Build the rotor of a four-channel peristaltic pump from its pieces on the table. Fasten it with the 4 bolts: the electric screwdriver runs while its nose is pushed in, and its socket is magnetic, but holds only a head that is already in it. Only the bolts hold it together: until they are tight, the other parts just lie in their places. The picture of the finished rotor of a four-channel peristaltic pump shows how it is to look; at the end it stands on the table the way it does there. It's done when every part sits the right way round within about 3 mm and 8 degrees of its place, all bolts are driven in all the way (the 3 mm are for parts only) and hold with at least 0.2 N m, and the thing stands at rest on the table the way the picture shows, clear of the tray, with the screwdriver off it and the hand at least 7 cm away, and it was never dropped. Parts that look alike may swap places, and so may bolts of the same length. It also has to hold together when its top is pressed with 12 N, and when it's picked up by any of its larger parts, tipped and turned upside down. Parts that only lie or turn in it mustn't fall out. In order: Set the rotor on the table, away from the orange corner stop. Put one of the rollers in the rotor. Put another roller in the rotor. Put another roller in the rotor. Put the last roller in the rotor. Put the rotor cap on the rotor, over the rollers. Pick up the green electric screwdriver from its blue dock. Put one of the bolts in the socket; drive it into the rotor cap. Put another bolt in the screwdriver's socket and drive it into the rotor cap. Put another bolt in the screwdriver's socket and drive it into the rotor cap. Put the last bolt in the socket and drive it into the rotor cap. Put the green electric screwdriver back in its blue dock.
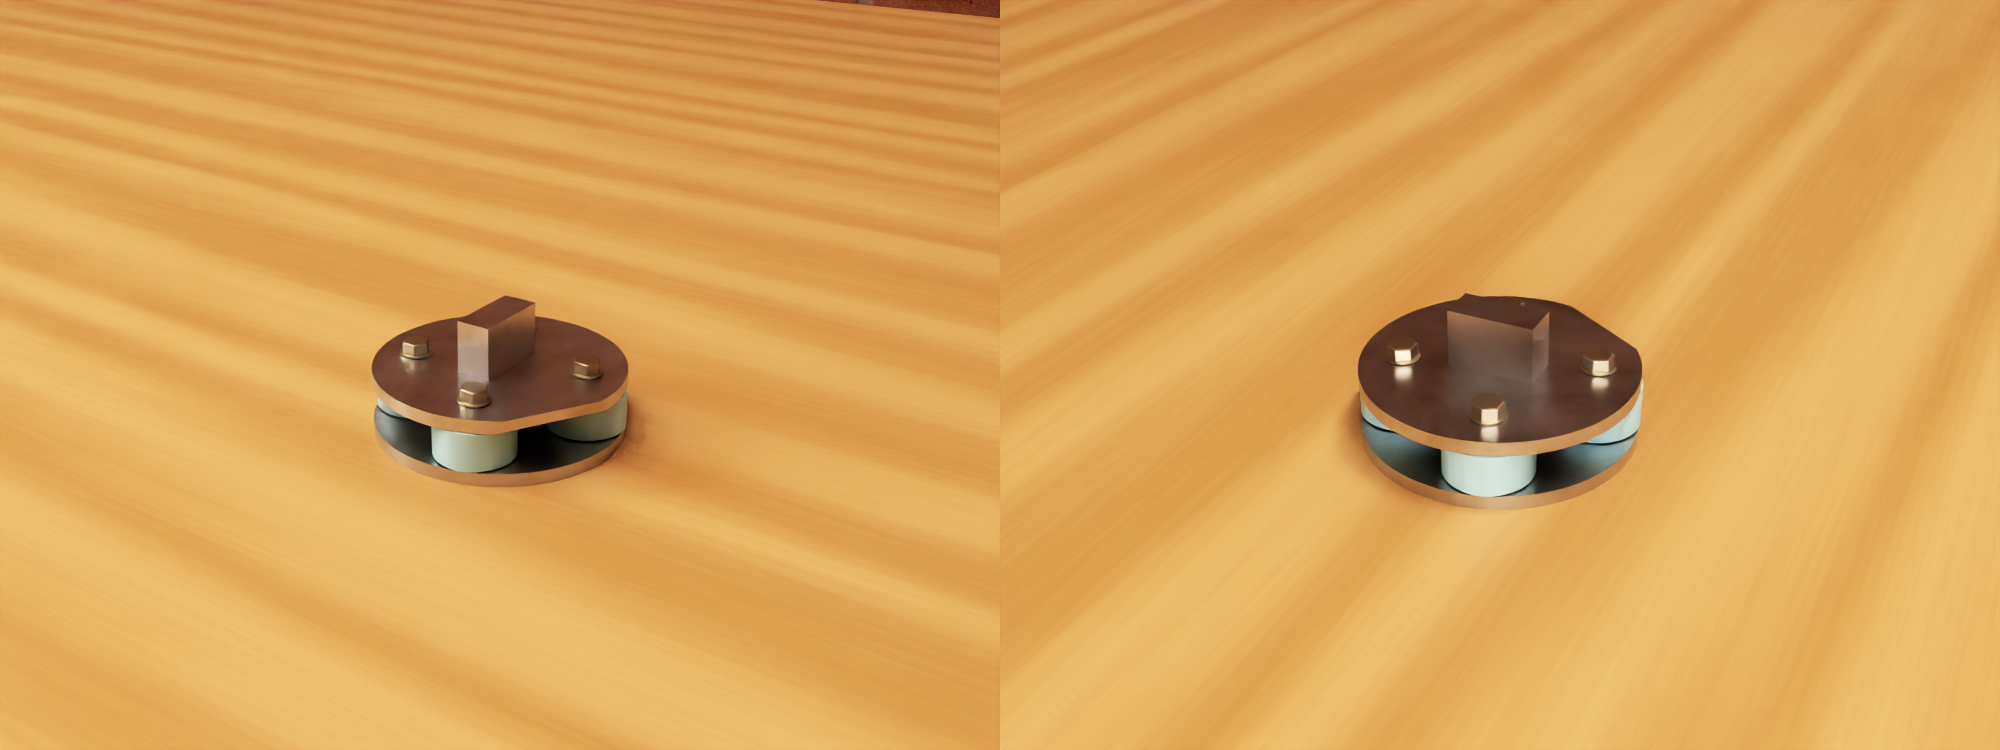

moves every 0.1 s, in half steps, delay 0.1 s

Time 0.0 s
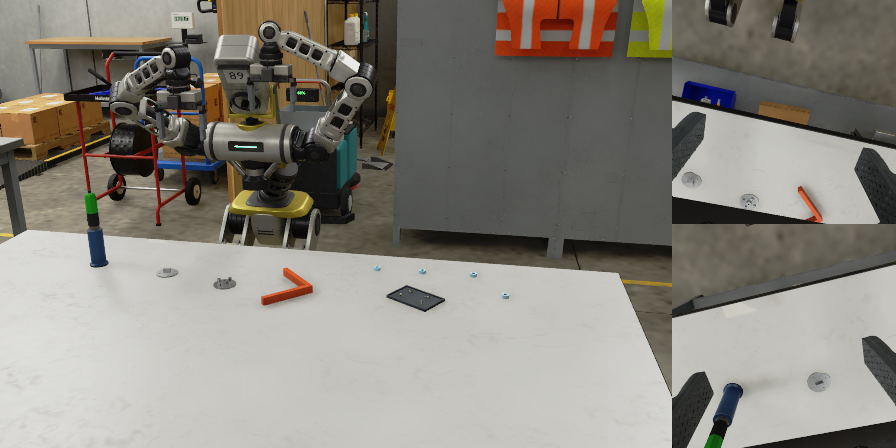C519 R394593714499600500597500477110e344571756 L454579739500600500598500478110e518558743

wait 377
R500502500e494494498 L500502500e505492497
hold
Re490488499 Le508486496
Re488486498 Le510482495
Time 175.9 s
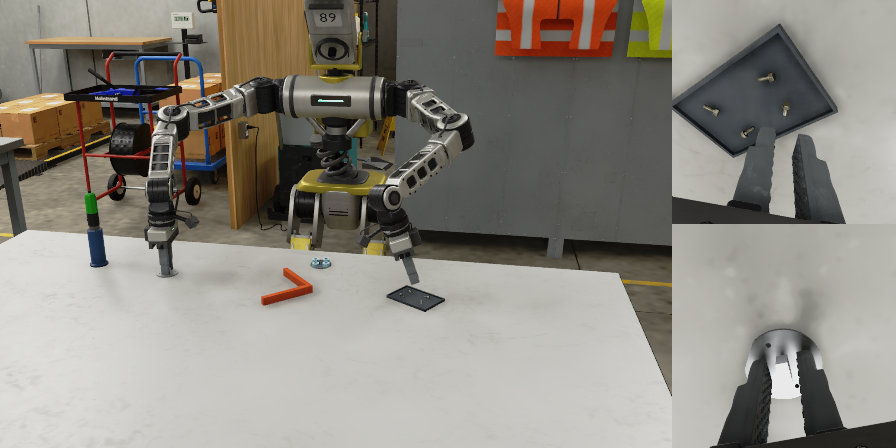C519 R389668657500600501494501400020e385584723 L546661621534594498505500600015e574582670

L501500498500500500500
hold
hold
hold
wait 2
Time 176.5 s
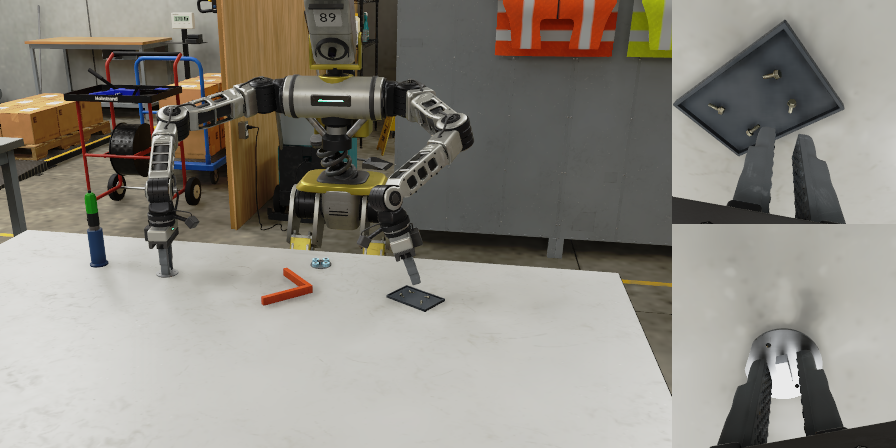C519 R389668657500600501494501400020e385584723 L546661621534594498505500600015e573582670

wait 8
R500500500500500500480
hold
hold
hold
hold
hold
hold
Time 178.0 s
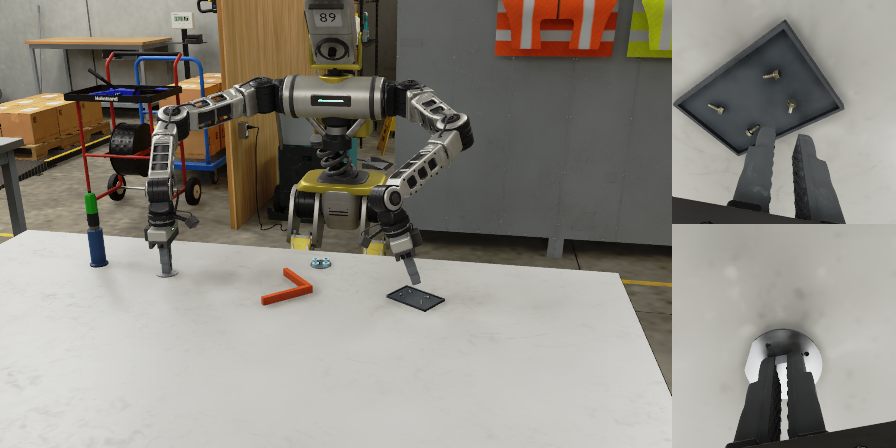C519 R389668657500600501494501400006e385584723 L546661621534594498505500600015e573582670

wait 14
R500496500
R500488500
R502474501
R508464501500502500500
R522462503500508500500
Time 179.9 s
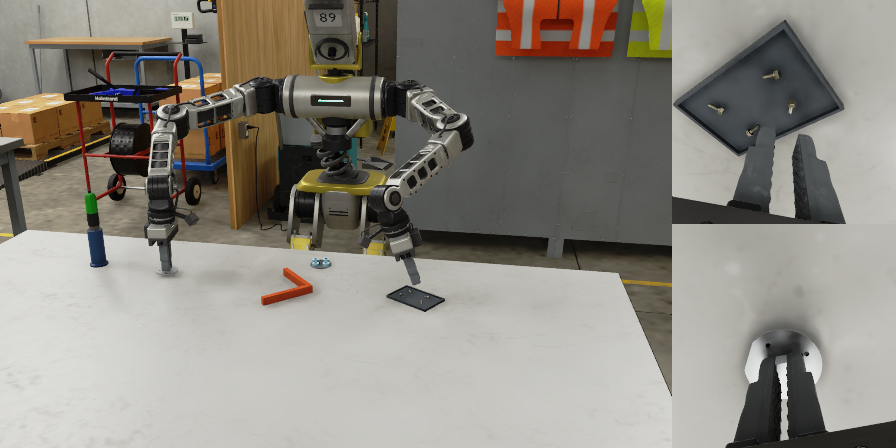C519 R389665657500600501494501400006e385583724 L546661621534594498505500600015e573582670

R539466504500512500500
R561474507500518500500
R577484508500524500500
R589492510500528500500
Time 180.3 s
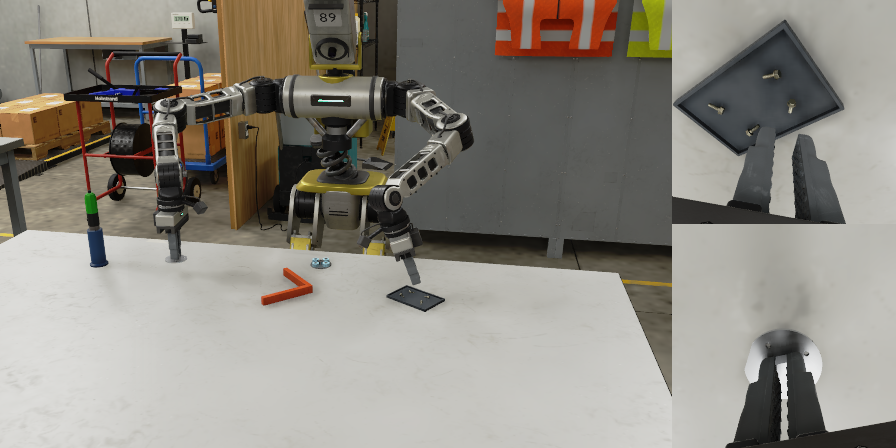C519 R399658659499600500483500401006e384579725 L546661621534594498505500600015e573582670

R595494512500528500500
R595494512500528500500
R595492512501530498500e519494473
R597492513501530498500
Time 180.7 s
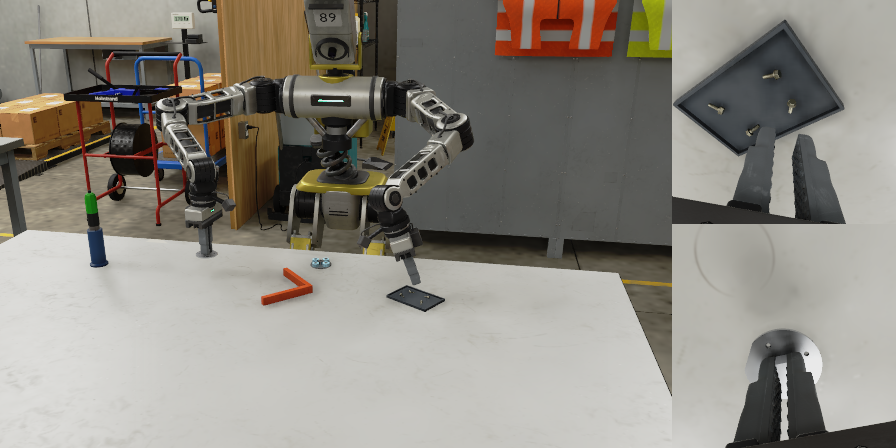C519 R420656661499600500463499407006e387578720 L546661621534594498505500600015e573582670

R595494512500528500500
R596494510500528500500
R596496510500530500500
R596494508501530498500
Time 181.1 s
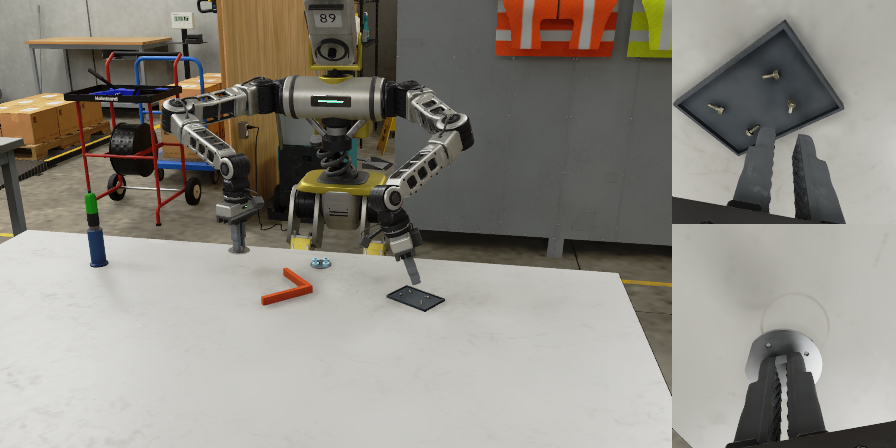C519 R441655663499600500444499417006e394578712 L546661621534594498505500600015e574582670

R596494510501528498500
R594494510500528500500
R594494510500530500500
R596494510500530500500e561500461
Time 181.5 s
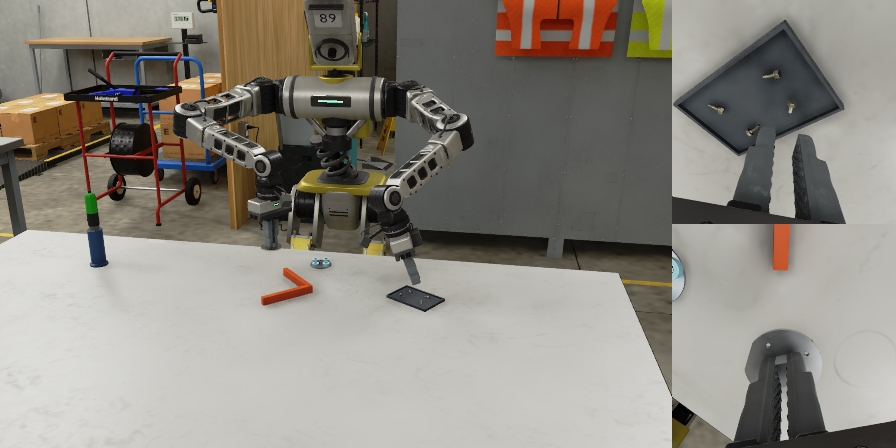C519 R461654665499600500427499432006e405580703 L546661621534594498505500600015e574582670

R594496510500528500500 Le498494499
R587500510500526500500
R579504509499524497500
R559512507498518499500
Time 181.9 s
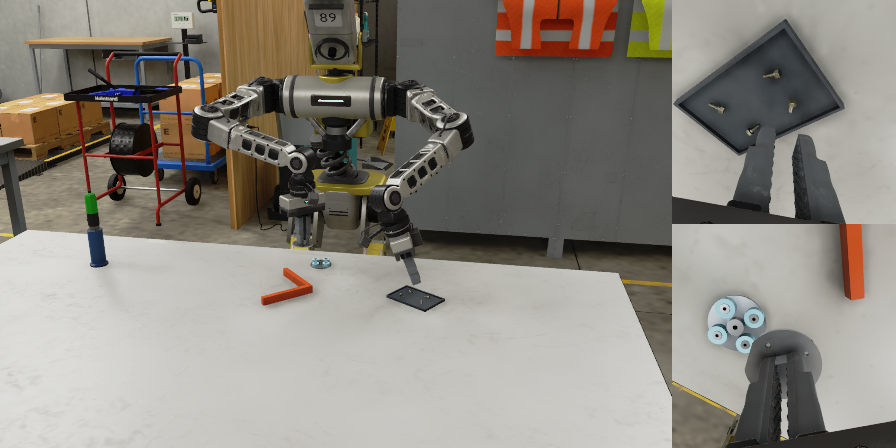C519 R481653668499600500414499448006e419581696 L546661621534594498505501600015e573581669

R537518504500512500500
R518520502
R506516500
R500508500
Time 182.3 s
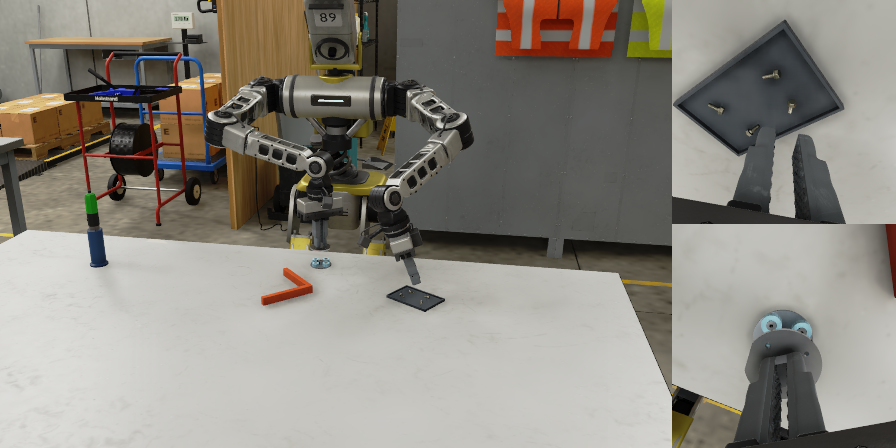C519 R488657668500600500411500455006e424583695 L546661621534594498505500600015e573581669

hold
hold
R500500500
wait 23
R500504500500502500500
R500506500
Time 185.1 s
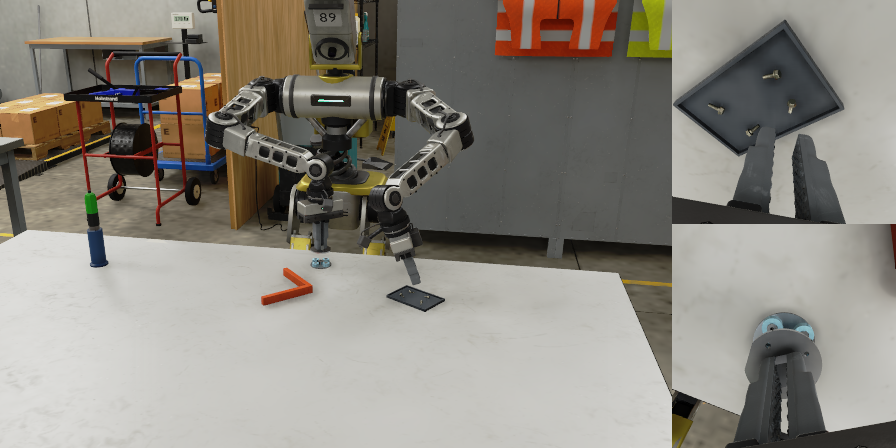C519 R488658668500600500411500455006e424584695 L546661621534594498505500600015e573581669

R500514500
R500520500
R500522500500502500500
R500522500
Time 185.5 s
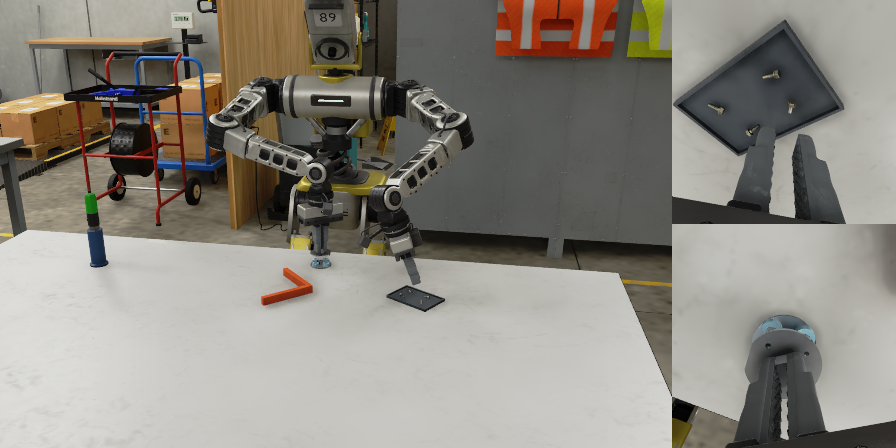C519 R488661668500600500410500456006e425586695 L546661621534594498505500600015e573581669

R500518500
R500514500
R500510500
R500506500
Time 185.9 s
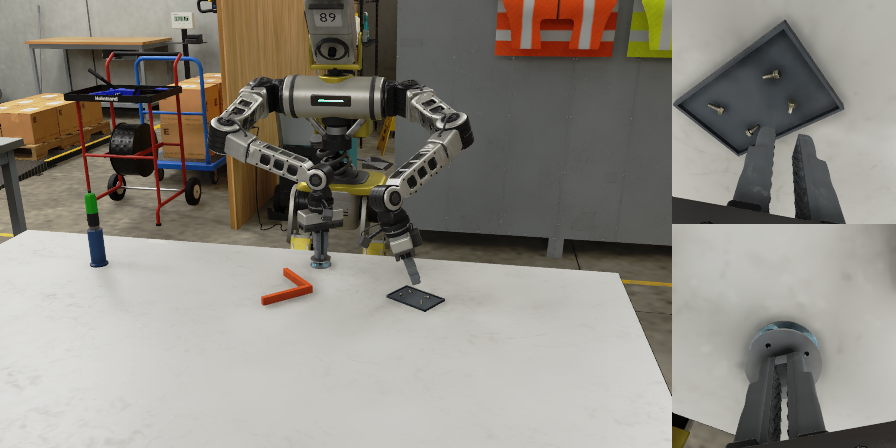C519 R488665668500600500410500456006e425588696 L546661621534594498505500600015e573581669

R500504500
hold
hold
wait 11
R500502500499502502540
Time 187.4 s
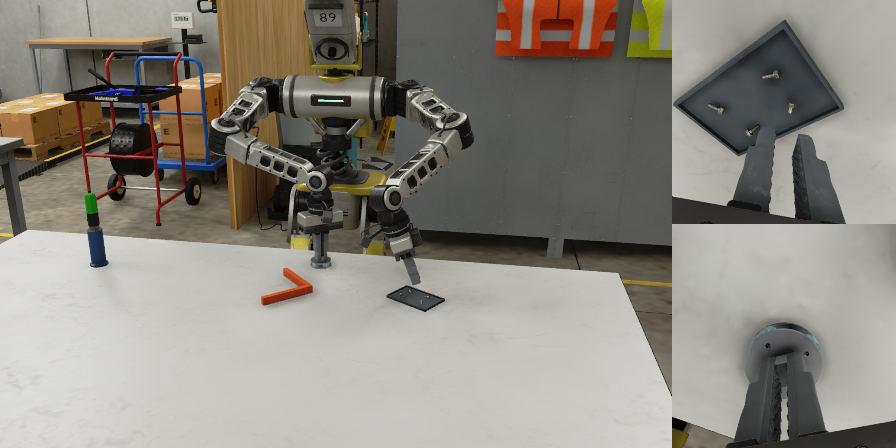C519 R488665668500600500410500456006e425588696 L546661621534594498505500600015e573581669

R500502500499502502540
R501502498500500500540
R500500500500500500518
R500500500
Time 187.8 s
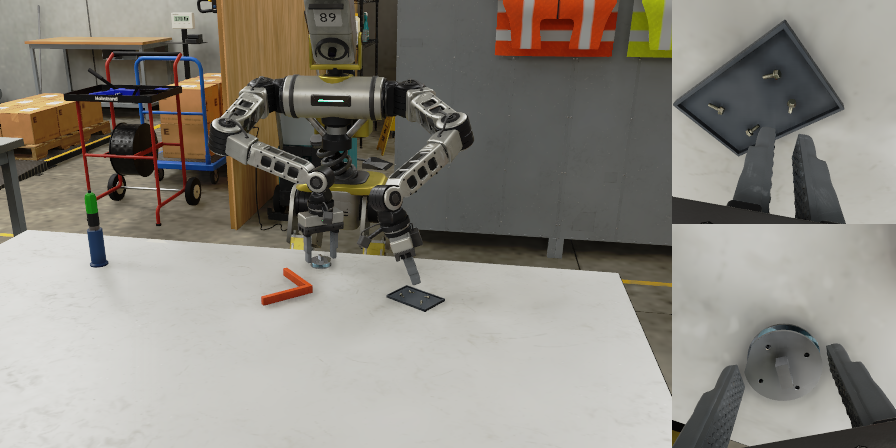C519 R488666668499600500410499457065e426588696 L546661621534594498505500600015e573581669

hold
hold
R500504500500506500500
R500510500500512500500
R500516500501520498500
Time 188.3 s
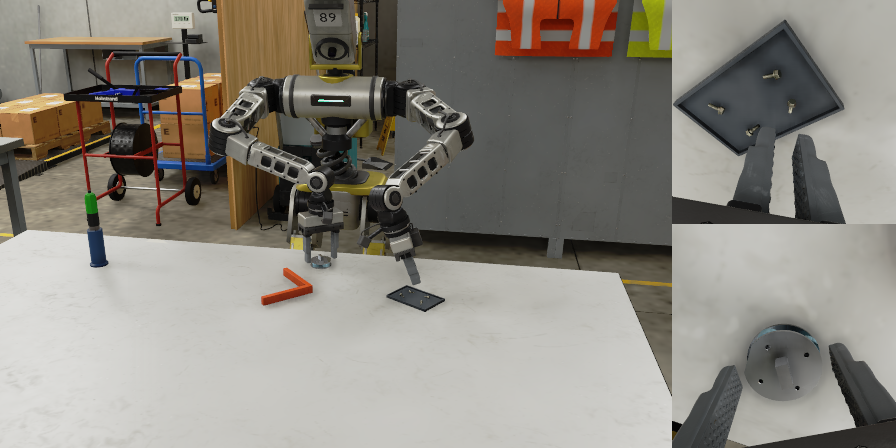C519 R488666668499600500408499460065e426589696 L546661621534594498505500600015e573581669

R499518502501524498495
R500514500500518500500
R500506500500510500500
hold
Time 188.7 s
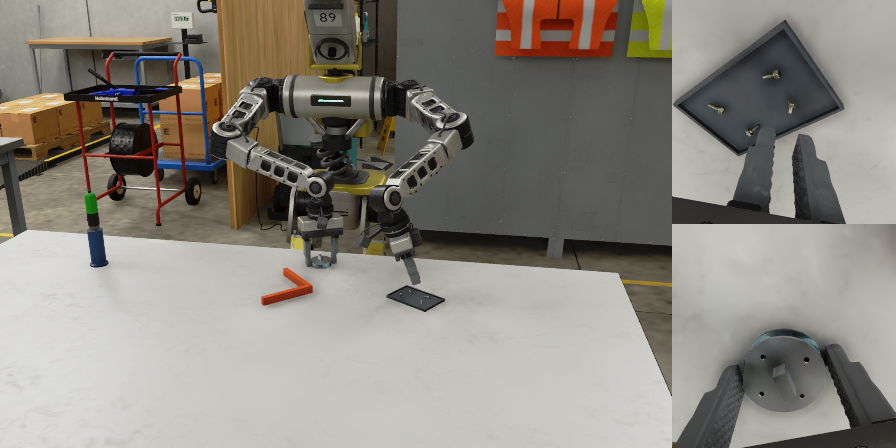C519 R488669668500600500404500472060e426591696 L546661621534594498505500600015e573581669

hold
hold
R500500500500500500503
R500500500500500500492
hold
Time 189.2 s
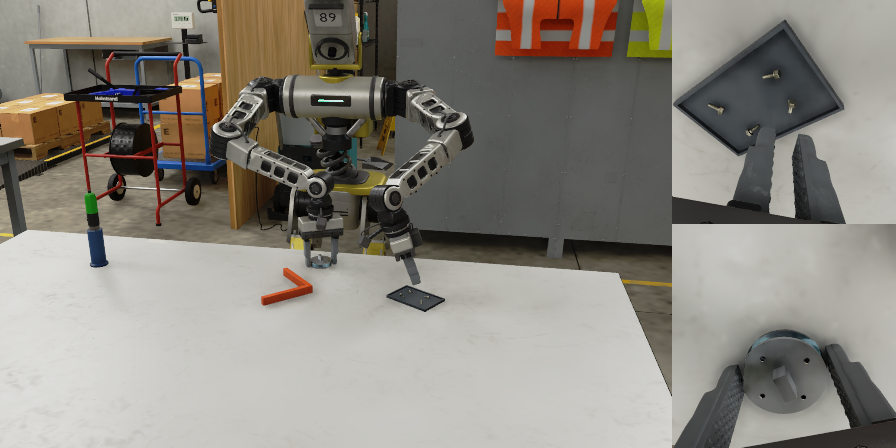C519 R488669668500600500404500474063e426591696 L546661621534594498505500600015e573581669

hold
hold
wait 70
R500500500500500500514
R500500500500500500509
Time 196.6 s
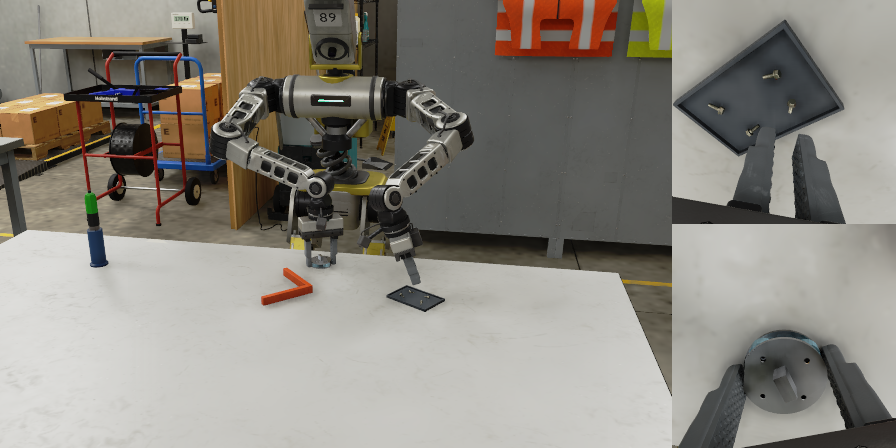C519 R488669668500600500404500474060e426591696 L546661621534594498505500600015e573581669

hold
hold
hold
R500496500
R500488500
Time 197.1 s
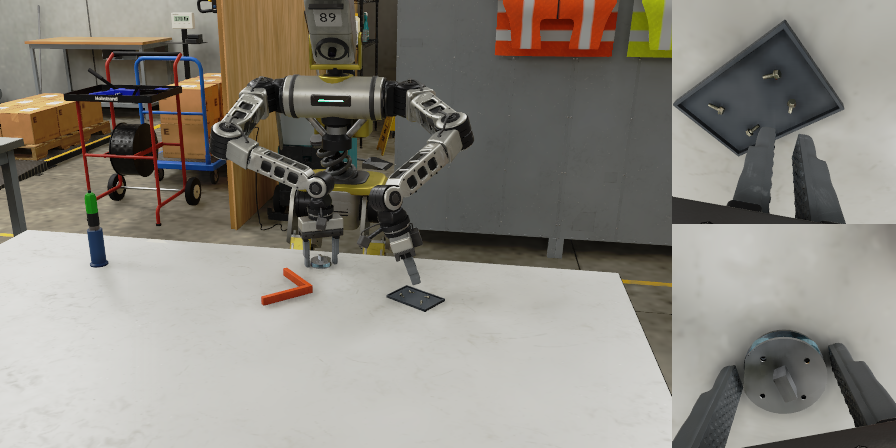C519 R488669668500600500404500474064e426591696 L546661621534594498505500600015e573581669

R498472499
R496458501500498500500
R483452501500492500500
R466450501500484500503
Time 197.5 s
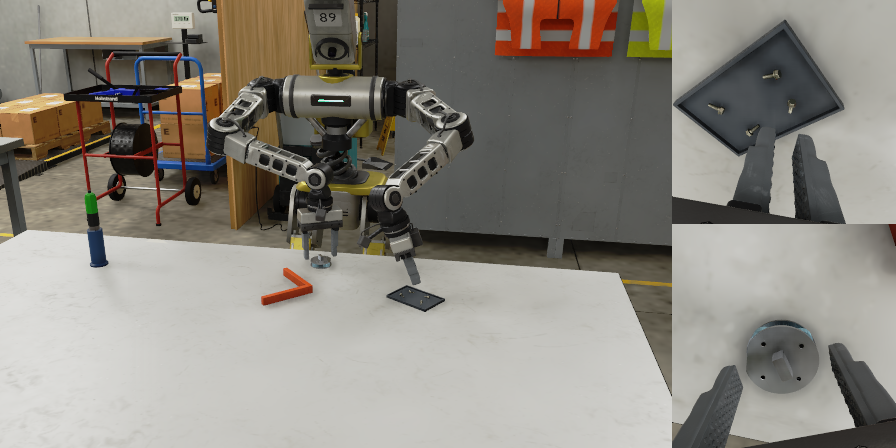C519 R486661669500600500404500471064e423586696 L546661621534594498505500600015e573581669

R445454501500474500500
R425460503500464500496
R413466503500458500500
R408466504500456500500
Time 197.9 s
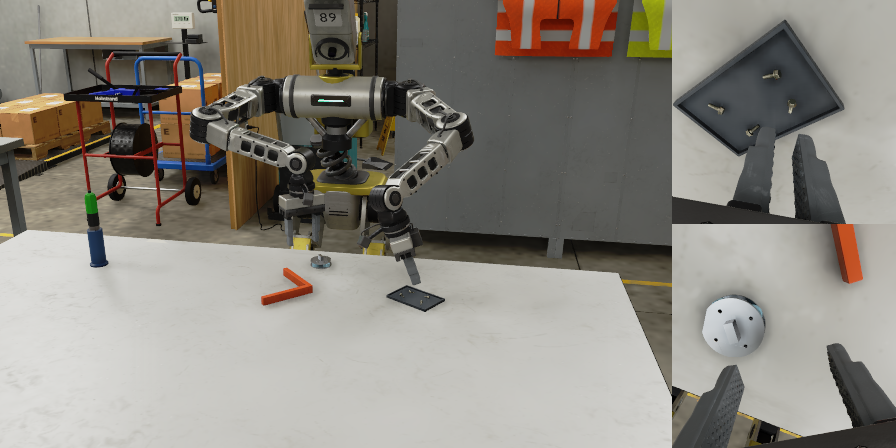C519 R471652669500600499414500448062e409579701 L546661621534594498505500600015e573581669

R408466504502456501500
R408468506502458501500
R406468505499458502500
R406468505499456502503
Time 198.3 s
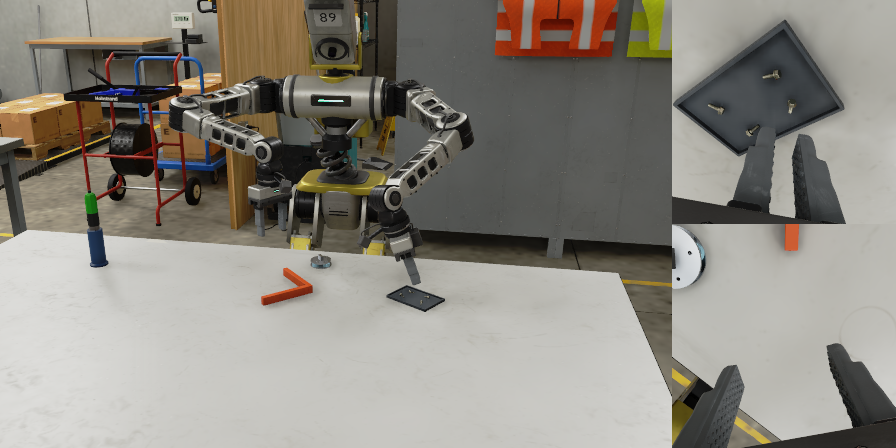C519 R451645670500600499435499424062e394574712 L546661621534594498505500600015e573581669

R408468504502456501500
R408466504502456501500
R408466504500456500495
R408466504500456500500e463480555
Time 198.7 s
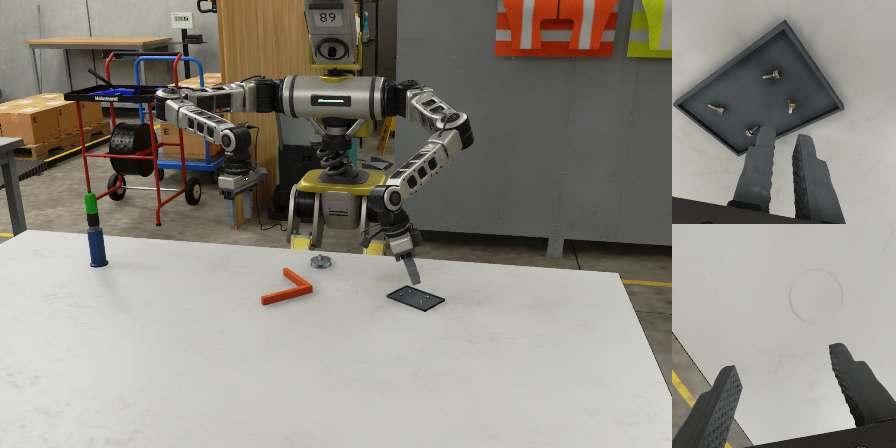C519 R433638671500600500460500408063e386571721 L546661621534594498505500600015e573581669

R408468506500456500500 Le500500500
R408468504500456500500e473486550
R408466504502456501500 Le503504499
R407462501499456502500e483486541
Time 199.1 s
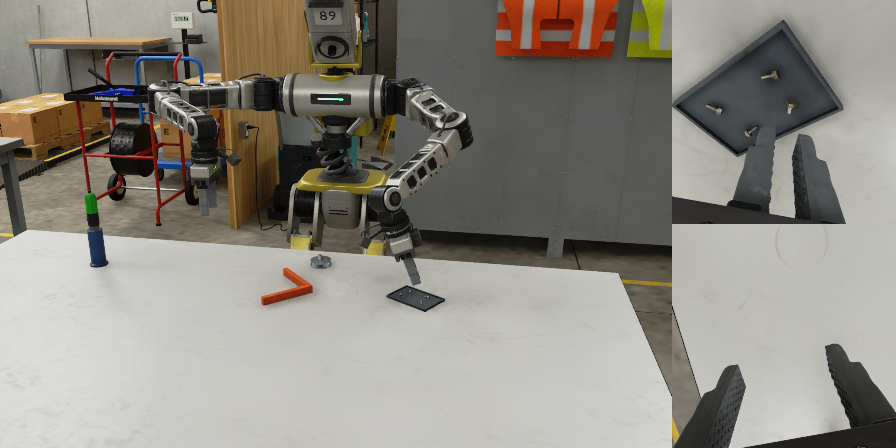C519 R411630672500600500496500400060e377568736 L545660621534594498505501600015e573581669

R408468504499456502500 Le502506501
R409464502499456502500
R410470506502456501500
R409466502500454500500
